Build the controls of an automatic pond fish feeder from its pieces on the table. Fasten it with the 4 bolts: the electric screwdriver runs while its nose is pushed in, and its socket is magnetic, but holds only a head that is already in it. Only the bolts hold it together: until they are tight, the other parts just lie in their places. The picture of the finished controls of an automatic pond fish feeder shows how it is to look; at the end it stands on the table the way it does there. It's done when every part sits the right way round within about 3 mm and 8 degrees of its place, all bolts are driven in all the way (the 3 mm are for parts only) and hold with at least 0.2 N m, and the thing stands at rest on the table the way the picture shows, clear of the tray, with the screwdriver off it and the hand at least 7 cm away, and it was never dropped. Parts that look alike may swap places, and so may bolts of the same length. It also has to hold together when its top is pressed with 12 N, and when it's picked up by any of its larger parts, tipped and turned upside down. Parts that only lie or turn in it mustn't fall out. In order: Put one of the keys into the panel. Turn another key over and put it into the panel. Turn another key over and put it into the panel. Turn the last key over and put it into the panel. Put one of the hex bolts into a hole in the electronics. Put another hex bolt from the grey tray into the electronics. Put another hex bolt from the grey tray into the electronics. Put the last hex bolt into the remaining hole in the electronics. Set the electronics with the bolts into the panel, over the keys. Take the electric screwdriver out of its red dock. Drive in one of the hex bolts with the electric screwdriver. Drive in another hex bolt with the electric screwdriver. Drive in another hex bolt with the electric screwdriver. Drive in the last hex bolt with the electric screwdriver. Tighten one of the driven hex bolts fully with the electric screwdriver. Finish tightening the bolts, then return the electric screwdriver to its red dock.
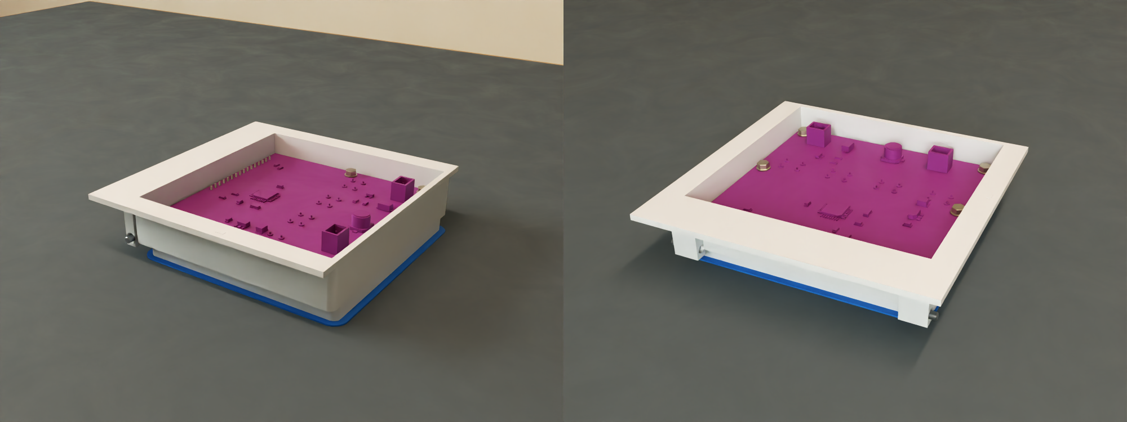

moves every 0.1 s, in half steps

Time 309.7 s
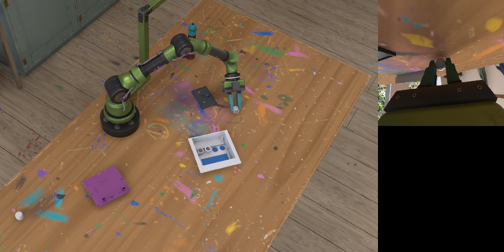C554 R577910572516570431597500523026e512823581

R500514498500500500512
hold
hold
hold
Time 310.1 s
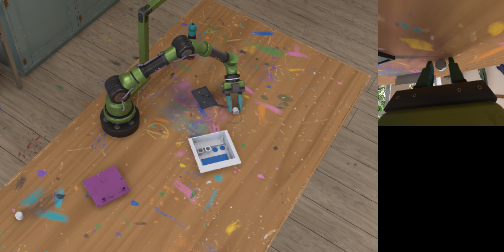C554 R577911572516571431597500522038e513824580

hold
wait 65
R500500502508500502500e504492480
R500498502518500503500
R500498498533500506500
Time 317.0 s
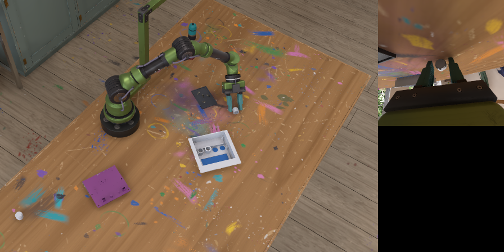C554 R576911572514577438597500523038e513822577

R500500498549500511500
R500498498559500513500
R498498500562500514500
R500500500564500514500
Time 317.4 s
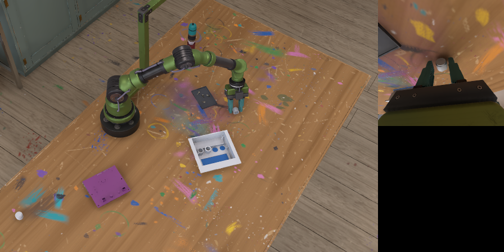C554 R576911572505597476597500523038e513815558

R502500500564500514500
R502500500564500514500
R500500500564500514500e504540393
R500500500564500514500
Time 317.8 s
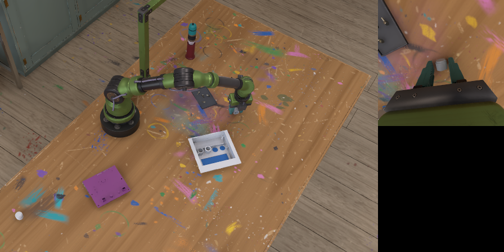C554 R576911572494597524597500523038e514819535

R502500500564500514500
R504498501561498514500
R502498500555498513500
R500500498543500510500
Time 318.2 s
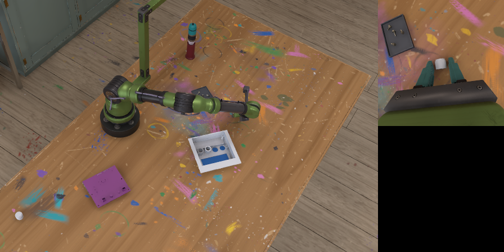C554 R577910572485577562597500524038e515835520

R500502498529500506483
R500500500514500503500
hold
R500500500
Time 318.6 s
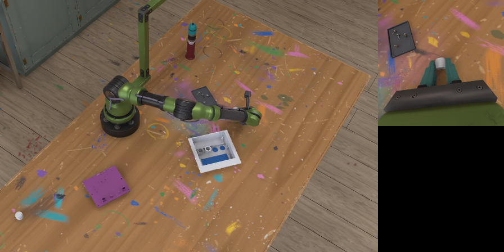C554 R577910572483571569597500523026e516840516

hold
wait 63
R498492500496500499500
R498484500490500498500
R500482502477500494500
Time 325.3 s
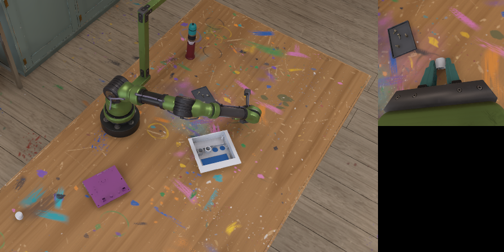C554 R576908571484575565597500523025e515838517

R500490502461500490500
R500496500447500488500e493430549
R500498500441500487500
R500500502441500487500
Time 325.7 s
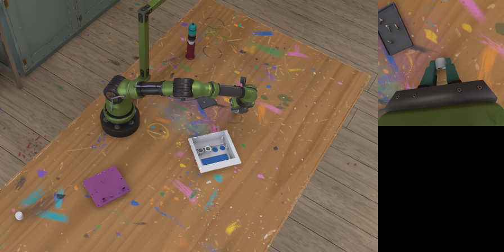C554 R577907572493595531597500523025e514823527

R500502500441500487500
R500502498441500487500
R500500498439500486500
R500500498439500486500
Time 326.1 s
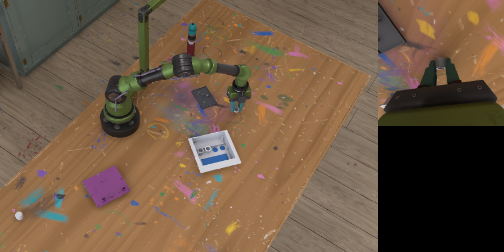C554 R577908571503599487597500524025e513814547

R500500500441500487500
R498500500441500487500
R498502500441500487500
R500504500445500487500
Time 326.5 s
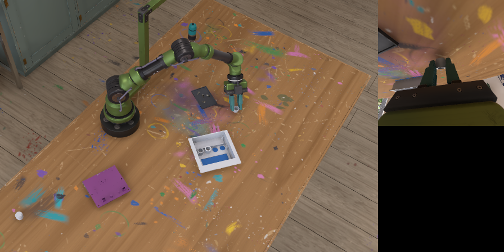C554 R577907571513584447597500524025e512816568

R500508500451500489500e505542570
R498512500467500492500
R498516500485500495514
R500512500494500499512e506512501
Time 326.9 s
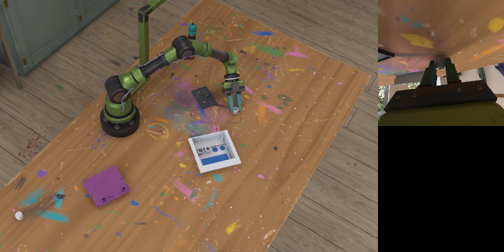C554 R577910571517570431597499524025e513823578

hold
hold
hold
hold
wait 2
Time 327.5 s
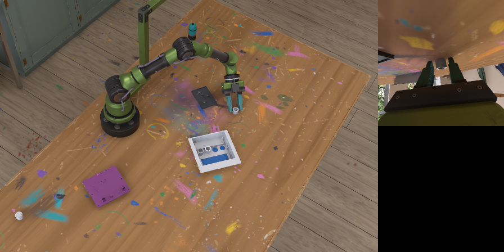C554 R577910571517570431597500523037e514824578

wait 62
R500500500504494501500
R500500500510488502500
R500498498515478505500
R498500500523466508500
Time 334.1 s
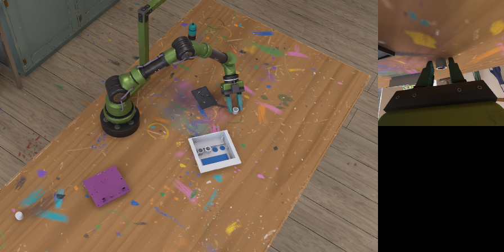C554 R577910571522575437595500532037e512819574

R496500499526456513500
R496498501528452515500
R498496502529452518500
R498496502526452521500
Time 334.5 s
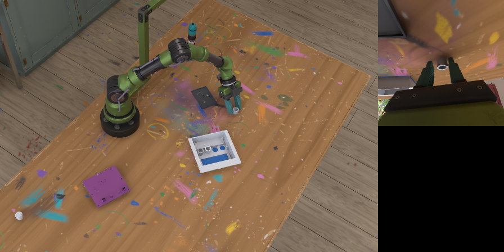C554 R576910571530588463578500563037e509809559

R498498502524450523500
R498498502522450525500
R498498500519450528500
R498498500517450530500
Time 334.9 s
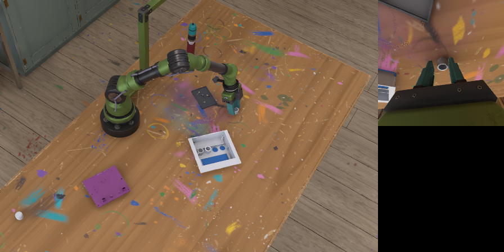C554 R575910571521597488549500587037e508809545

R496498501513454529500
R496498501511458527500
R498500502506466522500e518532479
R500500500503478515482
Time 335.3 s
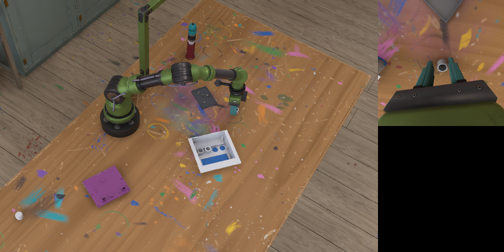C554 R574909572503600500521500598037e512816538

R500500500500488508500
hold
R500500500500500500500
hold
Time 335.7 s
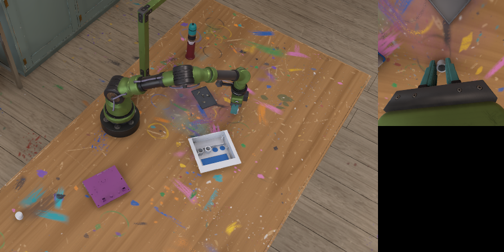C554 R574909572499600500516500599024e513818537

R500500500
hold
R500500500500500500495
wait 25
R500492500
R498478500
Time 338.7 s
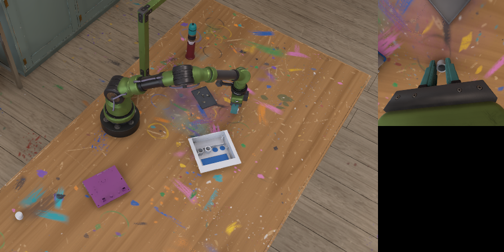C554 R574908572500600500516500599024e513817537

R495456495500498500500
R492438488500496500500
R490432468500492500500
R484440444500486500500
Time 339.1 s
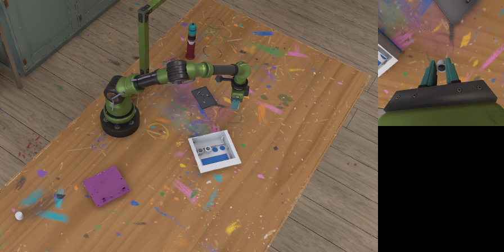C554 R572895566500600500511500599024e508811536

R478458424500480500500
R472480411500476502500
R471494407500474502500e461486450
R471498407500476500500
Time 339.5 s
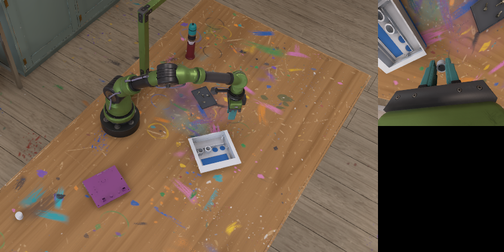C554 R567891550500600500496500600024e499805526

R470502411500476500500
R470506415498476500500
R471512419498478500500
R472522423500480502500
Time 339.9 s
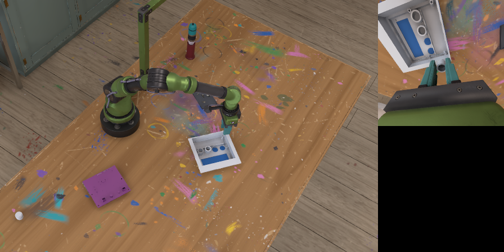C554 R560893529500600500476500597024e491803518

R480534437500484502500
R486546457500490500500e498520469
R492544478
R495534493
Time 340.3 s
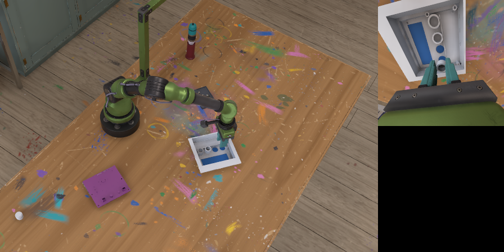C554 R557902521499600500470500595024e490807512

R498520500
hold
hold
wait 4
R502500500500498500500
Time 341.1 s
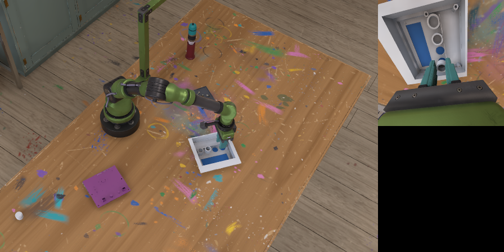C554 R557903521499600500470500595024e490807511

hold
hold
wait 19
R500504500
R502514502
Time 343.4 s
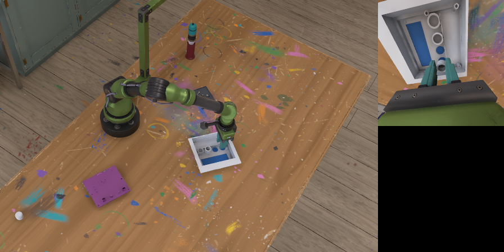C554 R558904521500600500469500595024e491808511

R504520503
R504522503
R502518502
R500510502
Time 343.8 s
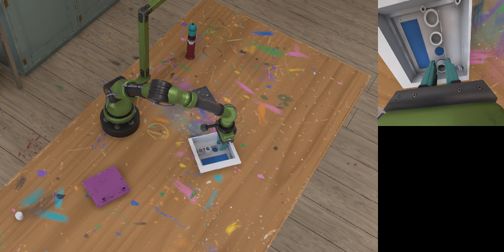C554 R558908522499600500469500595024e493810511

hold
R502502500
hold
R500502500
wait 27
R500500500500500500515
R500500500500500500508
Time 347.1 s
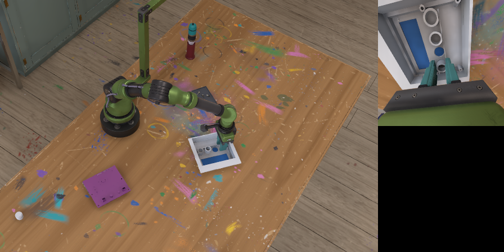C554 R558908522500600500469500595024e493810511

hold
hold
hold
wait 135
R500490500
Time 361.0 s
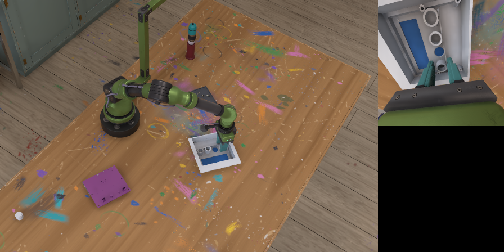C554 R558908522500600500469500595032e493810511

R498476500500500500509
R484462487498504502500
R465458471497506506500
R449466456498508508500e456474494
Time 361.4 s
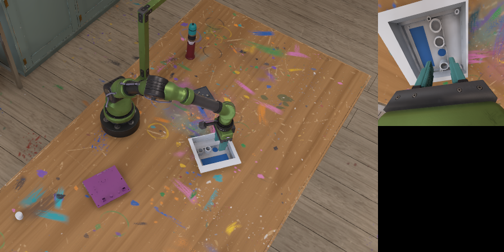C554 R555901519498600499472501596041e488805512

R441478446498508510500
R435486437498510510500
R430492432498512512500
R428498429498512512500
